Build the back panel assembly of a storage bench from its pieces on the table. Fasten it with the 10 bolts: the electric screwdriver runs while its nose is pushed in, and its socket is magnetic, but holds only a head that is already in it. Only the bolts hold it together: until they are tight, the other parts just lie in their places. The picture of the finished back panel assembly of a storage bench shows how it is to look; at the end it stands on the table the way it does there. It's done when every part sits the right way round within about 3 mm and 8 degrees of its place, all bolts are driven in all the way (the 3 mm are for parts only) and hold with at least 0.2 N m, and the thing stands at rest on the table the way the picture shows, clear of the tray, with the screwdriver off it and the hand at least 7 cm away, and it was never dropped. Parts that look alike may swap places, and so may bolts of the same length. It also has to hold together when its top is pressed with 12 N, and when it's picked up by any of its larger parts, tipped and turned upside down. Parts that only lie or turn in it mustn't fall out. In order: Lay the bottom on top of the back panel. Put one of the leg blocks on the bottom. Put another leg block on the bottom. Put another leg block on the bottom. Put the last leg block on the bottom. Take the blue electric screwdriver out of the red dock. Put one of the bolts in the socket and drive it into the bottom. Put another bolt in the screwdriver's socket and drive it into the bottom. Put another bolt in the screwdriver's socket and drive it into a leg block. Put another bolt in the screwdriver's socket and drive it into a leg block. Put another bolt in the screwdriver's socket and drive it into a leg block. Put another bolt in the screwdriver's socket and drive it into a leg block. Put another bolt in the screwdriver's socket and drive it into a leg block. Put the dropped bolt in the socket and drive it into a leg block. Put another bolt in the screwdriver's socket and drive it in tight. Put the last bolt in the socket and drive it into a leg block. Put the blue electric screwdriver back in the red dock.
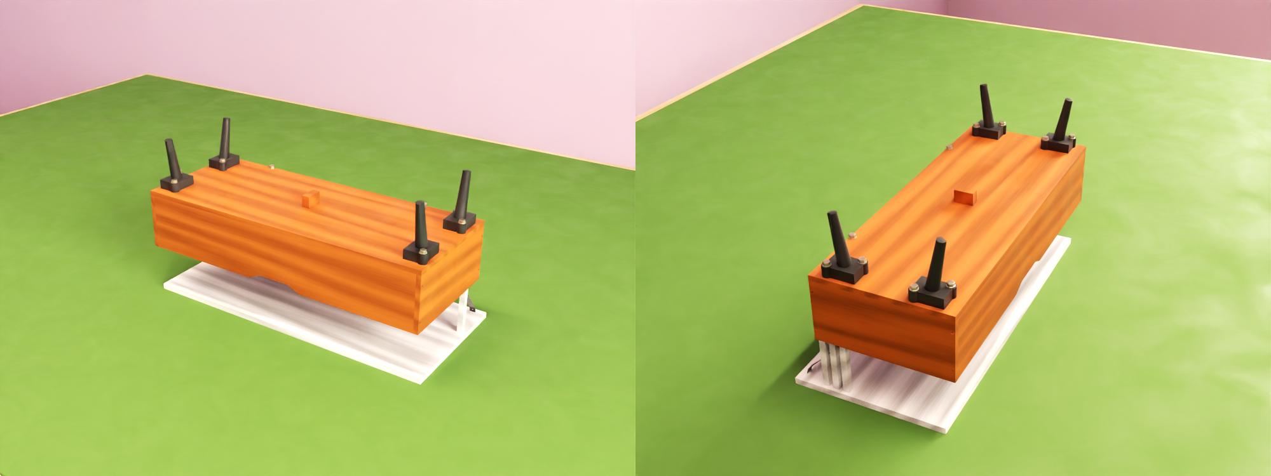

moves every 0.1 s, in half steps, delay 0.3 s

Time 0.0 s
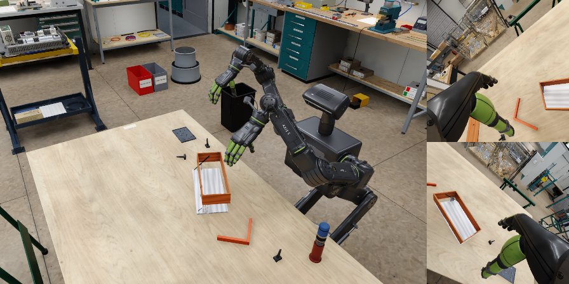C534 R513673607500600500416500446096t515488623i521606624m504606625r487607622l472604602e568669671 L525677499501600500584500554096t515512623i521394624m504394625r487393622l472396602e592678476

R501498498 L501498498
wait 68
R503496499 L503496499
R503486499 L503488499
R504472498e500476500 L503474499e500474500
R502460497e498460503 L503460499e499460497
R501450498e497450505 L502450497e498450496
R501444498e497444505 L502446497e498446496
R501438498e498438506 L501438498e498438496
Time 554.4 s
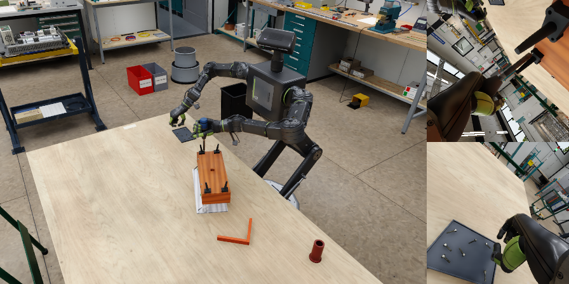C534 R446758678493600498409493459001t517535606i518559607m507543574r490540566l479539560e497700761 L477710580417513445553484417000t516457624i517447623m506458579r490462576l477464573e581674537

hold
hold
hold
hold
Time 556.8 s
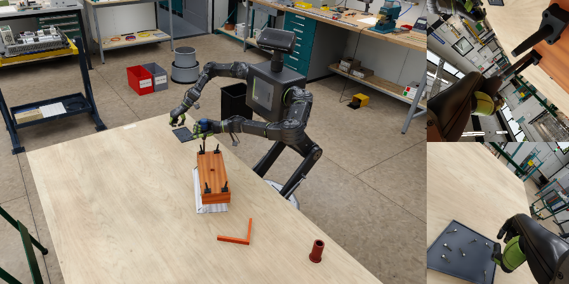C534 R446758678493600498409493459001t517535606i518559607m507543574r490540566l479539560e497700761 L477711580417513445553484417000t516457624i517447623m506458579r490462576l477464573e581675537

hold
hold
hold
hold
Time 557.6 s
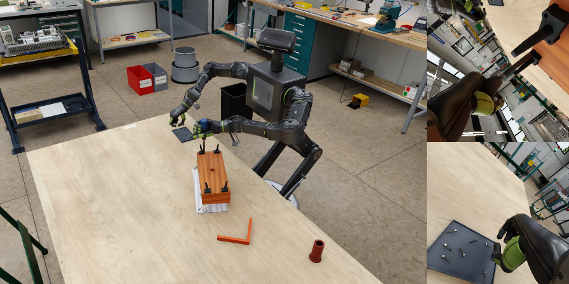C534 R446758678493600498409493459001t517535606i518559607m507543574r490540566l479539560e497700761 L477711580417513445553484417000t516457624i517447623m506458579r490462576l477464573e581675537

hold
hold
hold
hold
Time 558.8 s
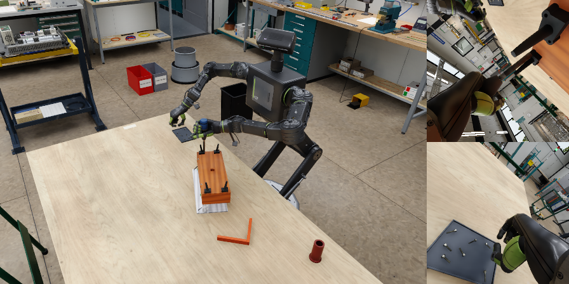C534 R446758678493600498409493459001t517535606i518559607m507543574r490540566l479539560e497700761 L477711580417513445553484417000t516457624i517447623m506458579r490462576l477464573e581675537

hold
hold
hold
hold
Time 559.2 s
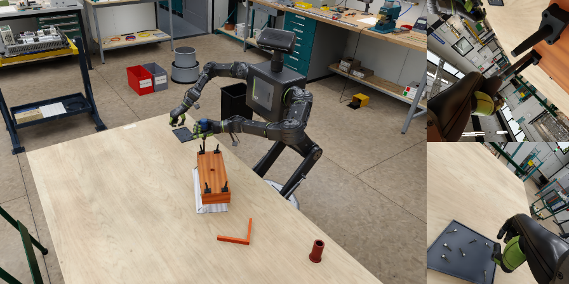C534 R446758678493600498409493459001t517535606i518559607m507543574r490540566l479539560e497700761 L477711580417513445553484417000t516457624i517447623m506458579r490462576l477464573e581675537

hold
hold
hold
hold
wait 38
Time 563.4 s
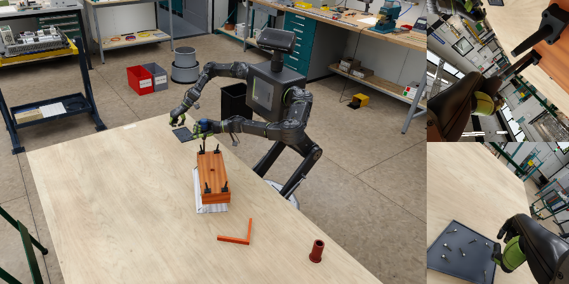C534 R446758678493600498409493459001t517535606i518559607m507543574r490540566l479539560e497700761 L477711580417513445553484417000t516457624i517447623m506458579r490462576l477464573e581675537

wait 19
R502502499
R503516501500498500500 L504500500
R503528501500496500500 L504498500
R504534502500496500500 L503496501
R504534502498496501500 L504496500499500503500e500500500
R504526502 L510494501500500507500
R503516501 L514492501498498513500
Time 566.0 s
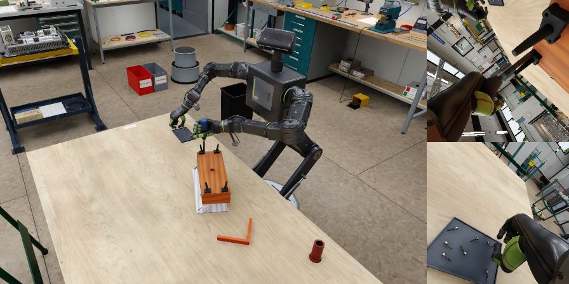C534 R446762678493600497410493457001t517535606i518559607m507543574r490540566l479539560e497701761 L477711580417513445553484417000t516457624i517447623m506458579r490462576l477464573e581675537

R504506500 L522490501500498519500
L526490501501496525500
L529490501499496529500
R502498499 L531492500499496529500e521546499
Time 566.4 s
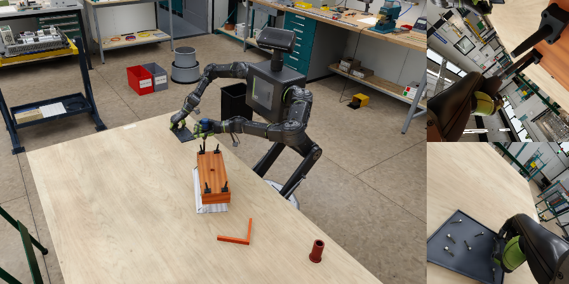C534 R446768678493600497411492456001t517535606i518559607m507543574r490540566l479539560e498703761 L479710581417506445554486417000t516457624i517447623m506458579r490462576l477464573e584679536

L529494498500496528500
L528494500500498528500
L525494499500498523500
L518494499501498518500
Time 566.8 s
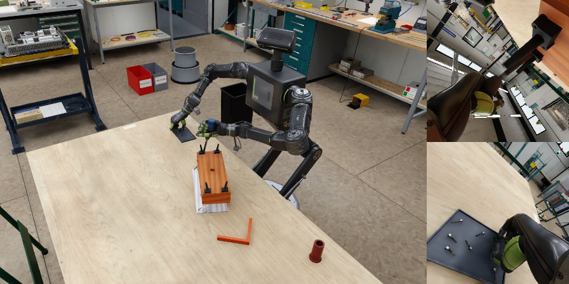C534 R446768678493600497411492456001t517535606i518559607m507543574r490540566l479539560e498703761 L484708581419491443558496419000t516457624i517447623m506458579r490462576l477464573e587687536

L512496500500498512500
L507496500
L504494500
L504490500
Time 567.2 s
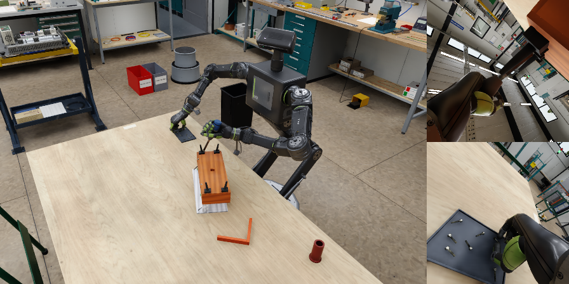C534 R446768678493600497411492456001t517535606i518559607m507543574r490540566l479539560e498703761 L489707580422478441559506419000t516457624i517447623m506458579r490462576l477464573e591695536

L507490500
L507490500
hold
hold
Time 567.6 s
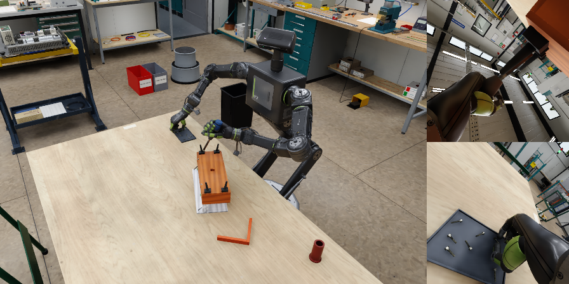C534 R446768678493600497411492456001t517535606i518559607m507543574r490540566l479539560e498703761 L490706580423476441559507420000t516457624i517447623m506458579r490462576l477464573e591695536

hold
hold
hold
hold
hold
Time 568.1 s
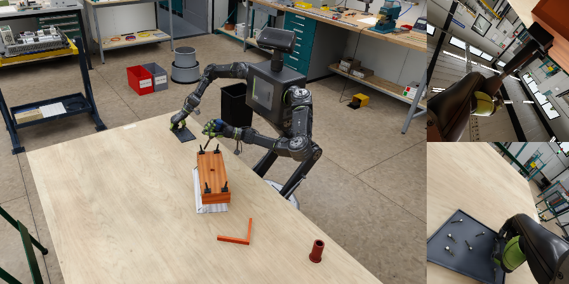C534 R446768678493600497411492456001t517535606i518559607m507543574r490540566l479539560e498703761 L490705580423476441559507420000t516457624i517447623m506458579r490462576l477464573e592695536

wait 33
R503498501500494500500
R504500500500486500500
R504500502500482500500
R504500502500480500500
R503500501500486500500
hold
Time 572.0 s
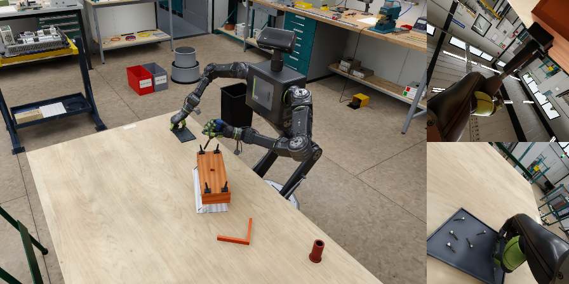C534 R447769678494600496415492448001t517535606i518559607m507543574r490540566l479539560e498701762 L490705580423476441559507420000t516457624i517447623m506458579r490462576l477464573e592695536

R503500501
hold
R503500501
hold
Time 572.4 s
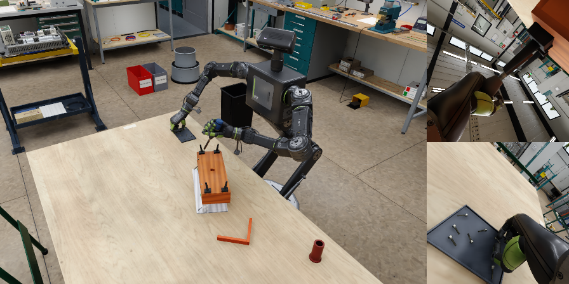C534 R447769678494600496418493443001t517535606i518559607m507543574r490540566l479539560e498700762 L490705580423476441559507420000t516457624i517447623m506458579r490462576l477464573e592695536

hold
Rt500501501i500498501
R502502499t500504501i500496501
R502500499i500495500
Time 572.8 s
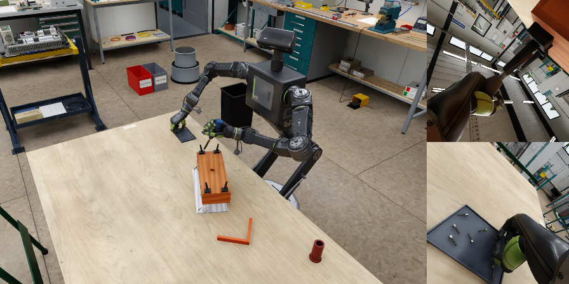C534 R447769679494600496418493443001t517535606i518559607m507543574r490540566l479539560e498700762 L490705580423476441559507420000t516457624i517447623m506458579r490462576l477464573e592695536

Ri500495500
Ri500495500
Rt500503500
Rt500504500
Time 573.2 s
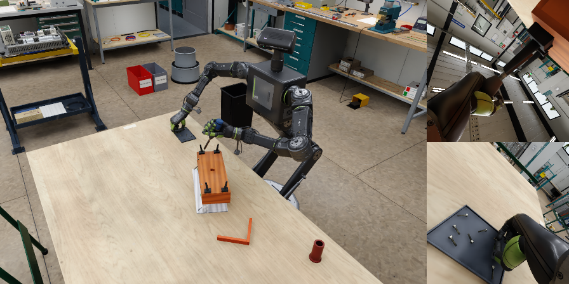C534 R447769678494600496418492443000t517539606i519555608m507543574r490540566l479539560e498700762 L490705580423476441559507420000t516457624i517447623m506458579r490462576l477464573e592695536

Rt500501499i500498499
Rt501502497i501496497m500500498r500500498l500501498
Rt501503497i501495497m500500497r500500497l501500497
Rm500500497l501500497
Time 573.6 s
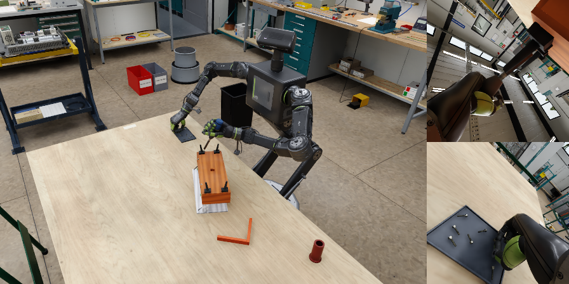C534 R447769678494600495418492443000t517540607i519553609m507543574r490540566l479539560e498700762 L490705580423476441559507420000t516457624i517447623m506458579r490462576l477464573e592695536

Rm500500497r500500497l501500497e511524503
Rm500500497r500500497 Le495496499
Rm500500497l500500498
Rm500500497r500500497l500500498
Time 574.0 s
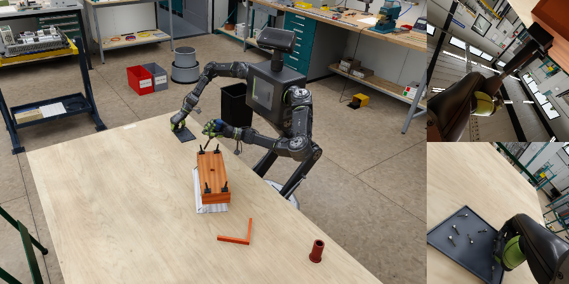C534 R446769678494600496418492443000t518540606i519552608m507543571r490540563l480539557e498700762 L490705580423476441559507420000t516457624i517447623m506458579r490462576l477464573e592695536

R503496501m500500497r500501498l500501498
R501484502m500501498
R501476502l500501499
Rm500501499r499501499
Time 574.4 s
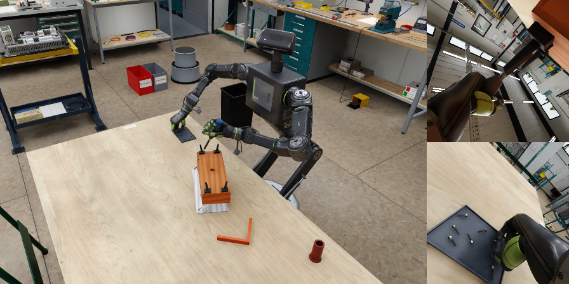C534 R447769678494600496418493443000t518540606i519552608m507543567r490540559l479539554e499703762 L490705580423476441559507420000t516457624i517447623m506458579r490462576l477464573e591694536

R502492499m500501498r499501498l500501499
R502496499
Rm500500498r500501498l500501499
hold
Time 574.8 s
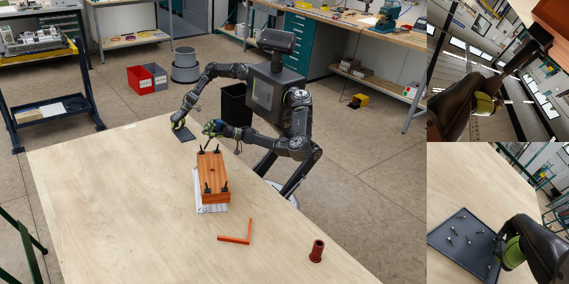C534 R447766679494600496418493443000t518539606i519552608m507545565r490541558l479541553e499701763 L490705580423476441559507420000t516457624i517447623m506458579r490462576l477464573e591694536

Rr500501499l500500499
Rr500501499l500500499
hold
hold
Rt500504498
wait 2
Ri501496497
hold
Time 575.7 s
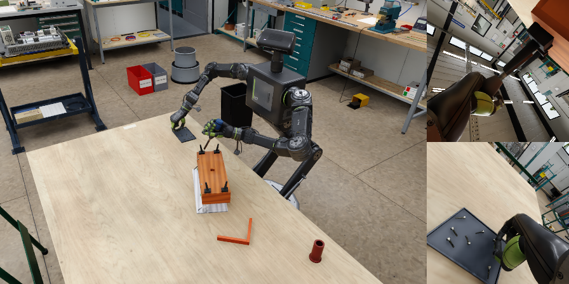C534 R446766679494600496418493443000t518539606i519552608m507545563r490543556l478542551e499701763 L490705580423476441559507420000t516457624i517447623m506458579r490462576l477464573e591694536

hold
hold
hold
hold
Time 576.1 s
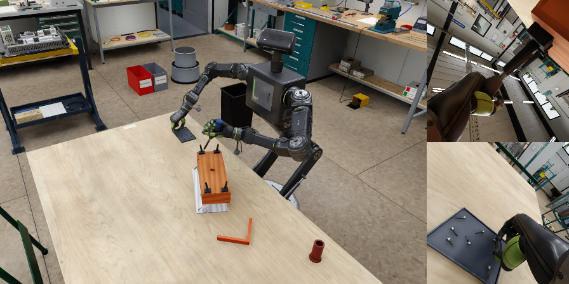C534 R446766679494600496418493443000t517540606i519552608m507545563r490543556l478542551e499701763 L490705580423476441559507420000t516457624i517447623m506458579r490462576l477464573e591694536

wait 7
Rt501504498
hold
R497492499 L503494501
R485478498 L503486501
R471466494493498497500 L501474502
R460460484480496491500 L499466503502500499500
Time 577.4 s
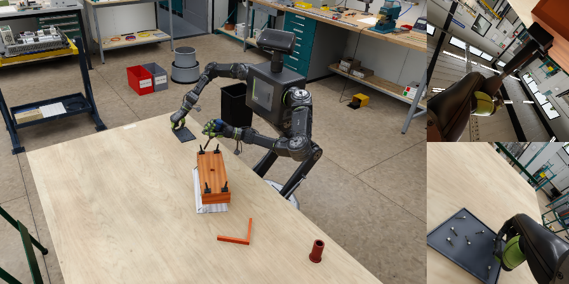C534 R446766679494600496418493443000t518540606i519552608m507545563r490543556l478542551e499701763 L490705580423476441559507420000t516457624i517447623m506458579r490462576l477464573e591694536

R458460474471496487500 L497464511504500500500
R470468467462494483500 L492468529508500498500
R486478462457494479500 L488476545511502498500e452494513
R498486462453494477500 L487484555512502497500
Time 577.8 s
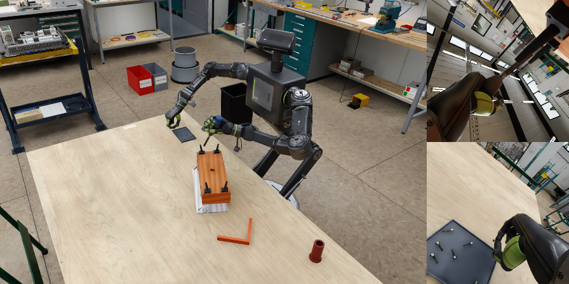C534 R439759676499599486419491442000t518539606i519552608m507545563r490543556l478542551e497700762 L490700581423476441559508420000t516457624i517447623m506458579r490462576l477464573e591692535

R508490460453494477500 L488492557512502497500
R516494460456494478500 L486498558513502499500
R522494459456494478500 L485500556513500499500e438518533
R529496459456494478500 L485506556513500499500
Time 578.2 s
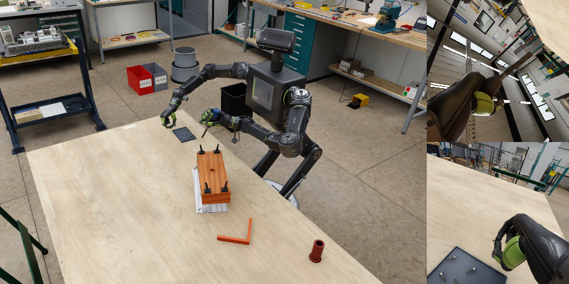C534 R437755665518586452420484442000t518540606i519552608m507545563r490543556l478542551e496704759 L486696593422483440558514420000t516457624i517447623m506458579r490462576l477464573e578693539

R534496460458494477500 L484510559512502500500
R539494460459494478500 L483514557512502500500e448526541
R545492459461494479500 L484516554512502500500
R552490459463494478500 L485518552511502498500
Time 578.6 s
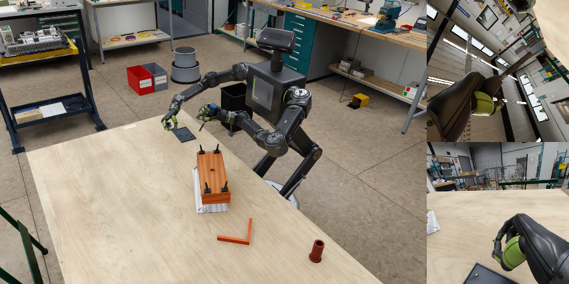C534 R443754655534561428419480445000t518540606i519552608m507545563r490543556l478542551e501719754 L482698606421488439558521421000t516457624i517447623m506458579r490462576l477464573e566698547

R562486460464494480500 L486520546509502499500
R573480463471496483500 L486522539507502500500e472522535
R578474467477496486500 L488524531507502500500
R572470475485498490500 L491520520
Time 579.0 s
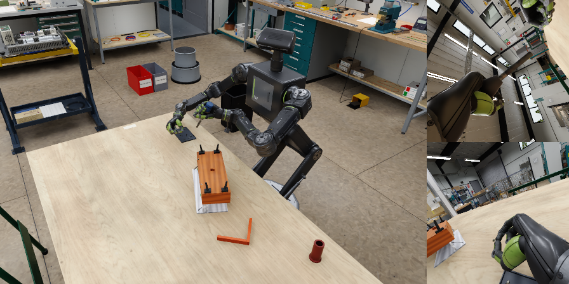C534 R453751647544536417418478447000t518540606i519552608m507545563r490543556l478542551e506729748 L478702616421492440557526422000t516457624i517447623m506458579r490462576l477464573e558703554

R558470484491498496500 L493518511
R538472489 L495514508
R517478494499500498500 L498508504
R508488498
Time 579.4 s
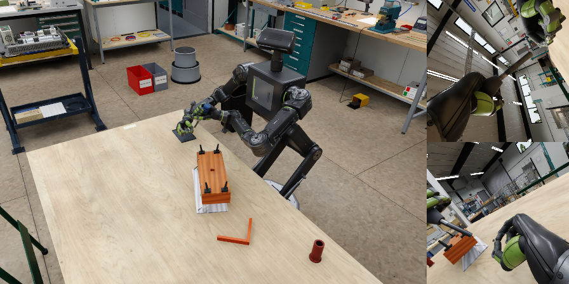C534 R468745640548519414417477449000t518540606i519552608m507545563r490543556l478542551e516737747 L475708622420494440556529423000t516457624i517447623m506458579r490462576l477464573e554708561

hold
hold
L503498501502500499500
hold
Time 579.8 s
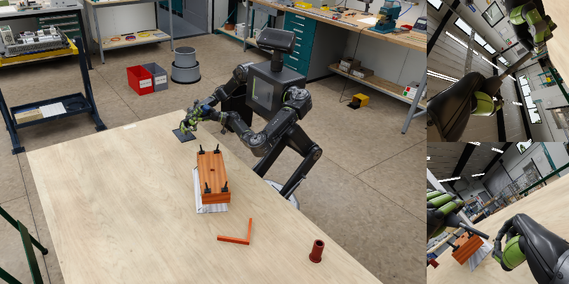C534 R472742639548517414417478449000t518540606i519552608m507545563r490543556l478542551e517736749 L474710623420494440556529423000t516457624i517447623m506458579r490462576l477464573e553709562

R503496501
L503496498
hold
hold
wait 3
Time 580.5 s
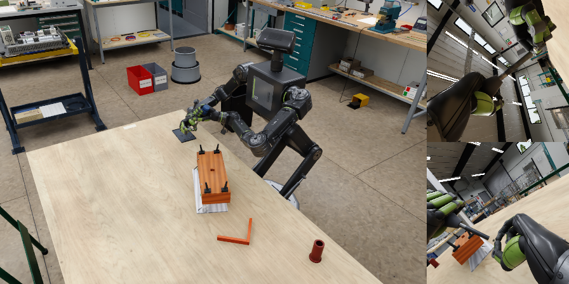C534 R472742639548517414417477449000t518540606i519552608m507545563r490543556l478542551e517736749 L474710623420494440556529423000t516457624i517447623m506458579r490462576l477464573e554710562

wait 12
R504494500
R506492499
R506494499
hold
R503496498
Re495496503
hold
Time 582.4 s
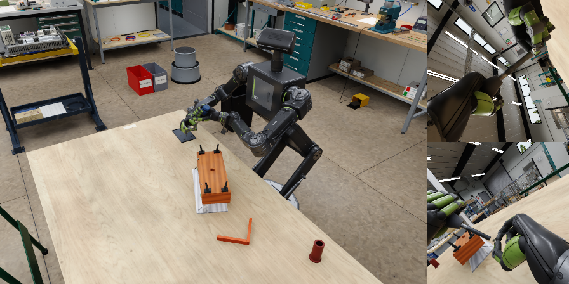C534 R472741639548517414417477449000t518540606i519552608m507545563r490543556l478542551e517735750 L474710623420494440556529423000t516457624i517447623m506458579r490462576l477464573e554710562

hold
hold
hold
hold
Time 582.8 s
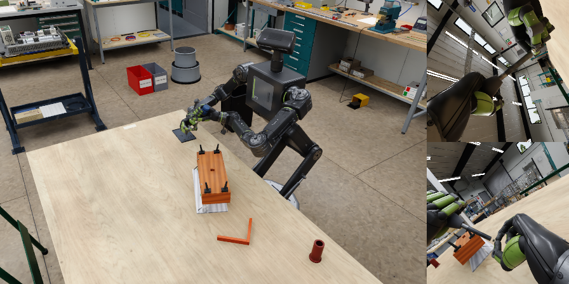C534 R473741639548517414417477449000t518540606i519552608m507545563r490543556l478542551e517735750 L474710623420494440556529423000t516457624i517447623m506458579r490462576l477464573e553710562

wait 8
Rt500504498
hold
hold
hold
hold
hold
hold
hold
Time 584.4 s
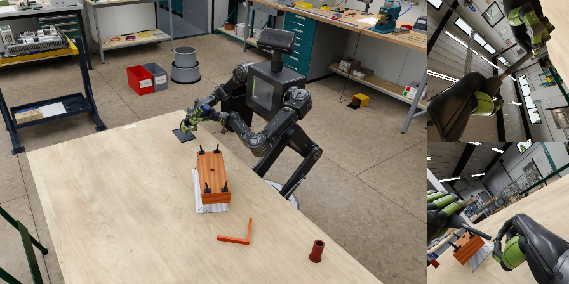C534 R473741639548517414417477449000t518540606i519552608m507545563r490543556l478542551e517735750 L474710623420494440556529423000t516457624i517447623m506458579r490462576l477464573e553710562

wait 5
Rt500506497i501494496l500500501
R504496500t501510495i502490494m500500501r500500501
R506494499t502513493i503488492
R503494498t502513492
R503494498i503487491m500500499r500500499
Rt502513492l501500499
hold
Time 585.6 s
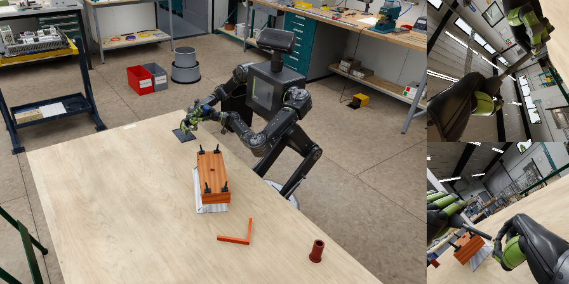C534 R473740639548517414417477449000t518540606i519552608m507545564r490543557l478542551e517735750 L474710623420494440556529423000t516457624i517447623m506458579r490462576l477464573e553710562

R504496500
R505494497
R505492497503502501500
R505490497507502500500
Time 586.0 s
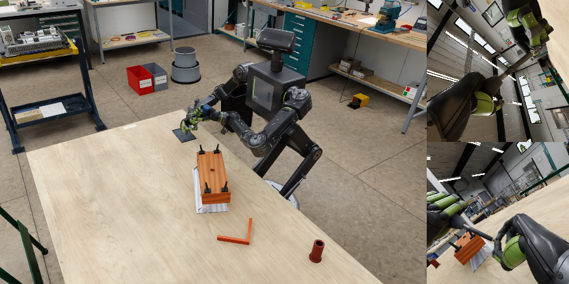C534 R473740639548517414417477449000t518540606i519552608m507545563r490543556l478542551e517735750 L474710623420494440556529423000t516457624i517447623m506458579r490462576l477464573e553710562

R508490498510504501500
R508488498510504501500
R507488496510504501500
R509486495507504500500
